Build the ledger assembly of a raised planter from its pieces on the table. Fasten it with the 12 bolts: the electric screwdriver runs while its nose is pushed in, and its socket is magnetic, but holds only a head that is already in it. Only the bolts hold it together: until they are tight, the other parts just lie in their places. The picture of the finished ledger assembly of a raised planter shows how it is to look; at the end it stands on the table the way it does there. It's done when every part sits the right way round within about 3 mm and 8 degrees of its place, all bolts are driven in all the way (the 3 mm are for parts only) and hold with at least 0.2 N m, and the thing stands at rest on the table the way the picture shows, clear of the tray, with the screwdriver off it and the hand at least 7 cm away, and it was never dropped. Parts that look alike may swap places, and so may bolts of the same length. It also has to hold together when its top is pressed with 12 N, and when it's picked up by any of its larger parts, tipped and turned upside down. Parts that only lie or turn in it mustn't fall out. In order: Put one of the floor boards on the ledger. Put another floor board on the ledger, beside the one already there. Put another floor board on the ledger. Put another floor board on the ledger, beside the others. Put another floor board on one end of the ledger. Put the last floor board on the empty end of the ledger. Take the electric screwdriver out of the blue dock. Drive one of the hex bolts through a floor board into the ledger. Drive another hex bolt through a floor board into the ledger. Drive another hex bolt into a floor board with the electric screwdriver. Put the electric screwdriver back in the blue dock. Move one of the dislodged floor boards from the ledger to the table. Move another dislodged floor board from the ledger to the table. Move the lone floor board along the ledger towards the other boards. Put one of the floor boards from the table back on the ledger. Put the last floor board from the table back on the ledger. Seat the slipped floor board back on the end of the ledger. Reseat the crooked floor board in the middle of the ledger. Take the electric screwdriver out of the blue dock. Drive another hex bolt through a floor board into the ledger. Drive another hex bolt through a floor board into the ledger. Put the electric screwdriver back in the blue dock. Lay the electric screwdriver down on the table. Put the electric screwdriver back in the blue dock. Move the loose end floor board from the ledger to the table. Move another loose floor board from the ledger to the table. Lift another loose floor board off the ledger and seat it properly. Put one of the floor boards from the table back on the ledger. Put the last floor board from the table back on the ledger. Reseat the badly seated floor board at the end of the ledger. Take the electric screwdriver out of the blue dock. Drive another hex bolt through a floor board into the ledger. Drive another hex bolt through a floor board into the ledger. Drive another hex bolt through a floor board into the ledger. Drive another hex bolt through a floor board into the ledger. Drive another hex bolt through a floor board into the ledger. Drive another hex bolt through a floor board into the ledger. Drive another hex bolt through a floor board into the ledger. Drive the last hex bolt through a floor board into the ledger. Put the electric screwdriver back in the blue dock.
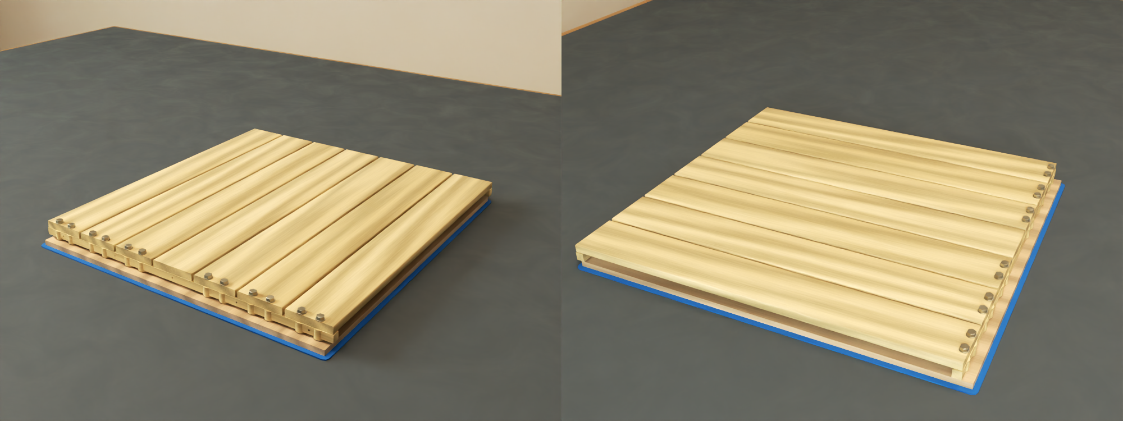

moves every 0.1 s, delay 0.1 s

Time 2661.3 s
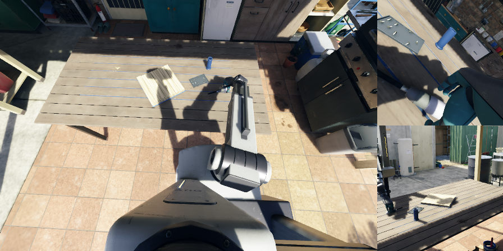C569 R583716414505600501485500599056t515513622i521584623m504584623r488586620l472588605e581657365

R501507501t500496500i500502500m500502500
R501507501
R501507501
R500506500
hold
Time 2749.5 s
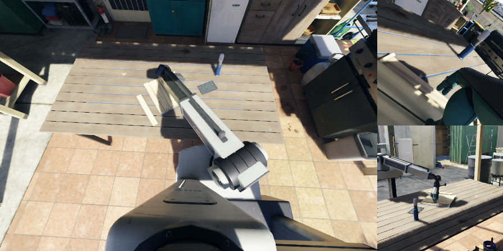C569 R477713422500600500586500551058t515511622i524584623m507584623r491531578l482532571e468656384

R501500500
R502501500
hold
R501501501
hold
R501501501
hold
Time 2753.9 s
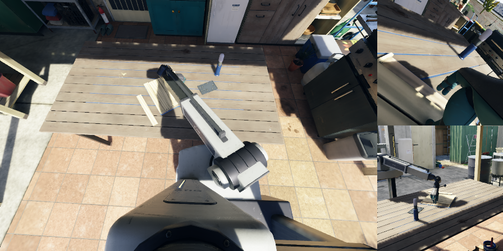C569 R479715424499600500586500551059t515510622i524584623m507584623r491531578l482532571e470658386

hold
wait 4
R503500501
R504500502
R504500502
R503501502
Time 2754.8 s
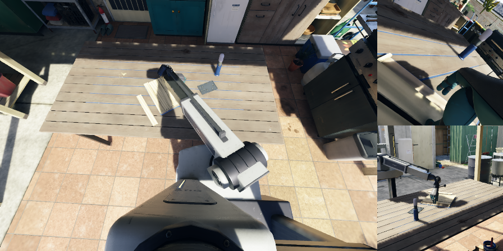C569 R480715424499600500586500551059t515511622i524584623m507584623r491531578l482532571e470658386

R503501502
R503501502
R503502502
R503502502t500502500
R503502502
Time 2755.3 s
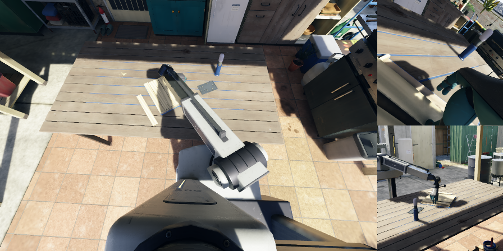C569 R481715425499600500586501551059t515510622i524584623m507584623r491531578l482532571e472658387

R503502502
Rt501503499
Rt501504499
hold
hold
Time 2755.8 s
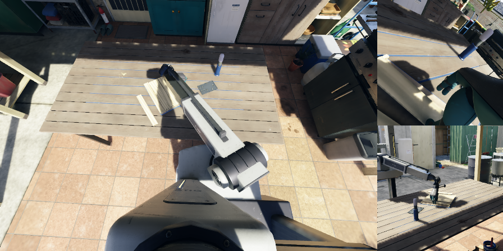C569 R482715426499600500586501551056t515513621i524584623m507584623r491531578l482532571e472658387

hold
hold
Rt500500501
Rt500499501
hold
hold
Rt500498500
hold
hold
Rt500497500
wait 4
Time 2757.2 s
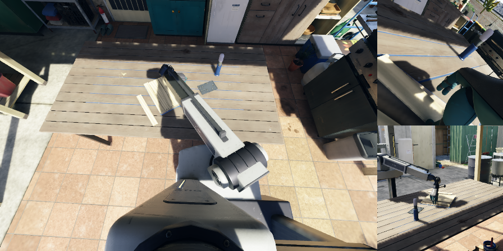C569 R482715425500600500586500551058t515511622i524584623m507584623r491531578l482532571e472658387

hold
hold
hold
Rt500501500
hold
hold
hold
hold
hold
Rt500501500
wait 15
R501499501
R501497501
R499496500t500503500m500497500
R497496497500503500500t500505500i500498500m500495500
R495497496500506500500
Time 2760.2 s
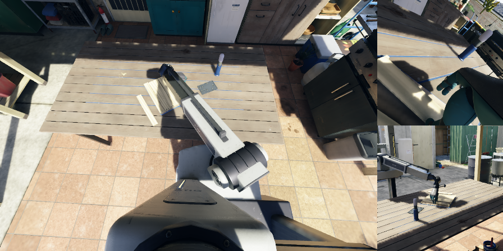C569 R481714425500600500587500549053t515514622i524583623m507581623r491531578l482532571e471657387

R494498496500507500500
R494498496500505500500i500498500
R497499498500503500500
Rt500496500
hold
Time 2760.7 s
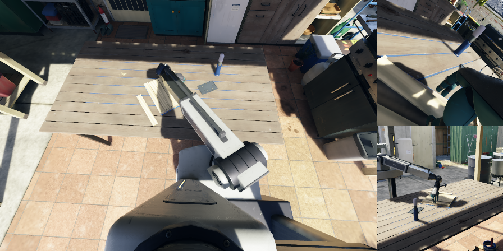C569 R478713423500600501590500543050t515516622i524581623m507579623r491531578l482532571e467657387

hold
Ri500499500
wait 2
Ri500499500
R502501501t500501500i500504500
R502502501t500506500i500501500m500497500r500500499l501500499
Rt501511499i500498500m500494499r500499496l501499496
Rt501515498i499494500m500492499l502499496
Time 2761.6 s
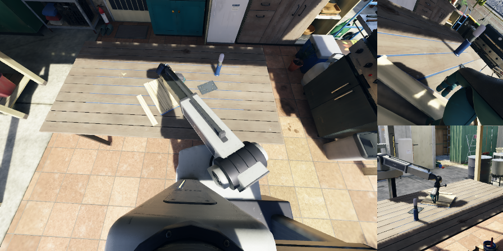C569 R479714423500600500590500543050t515515622i524582623m506578623r491531578l482532570e468657387

Rt501512498i499494500m500494499r500499496l502499496
Rt500509498i500495499r500499496l501499496
Rt499490502i501502500m500507501r500501503l499500502
R501501500r500501503l499502506
R501502500t499488502l499502506
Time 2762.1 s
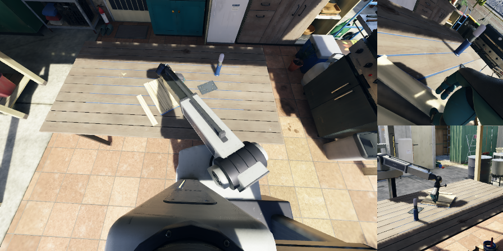C569 R479714423500600500590500543036t516524621i524577623m507575622r492531575l483531566e468657387

R501502500r500500502l500501502
R501502500l500500501
R501502500
R501502501
R501502501
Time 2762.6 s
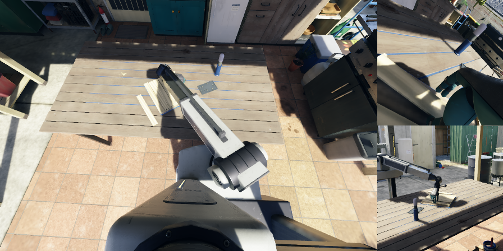C569 R479715423500600500590500543048t515516622i524579623m507579623r492531578l482532570e468658387

R500503501
R500503501
hold
R501501501
R501502500
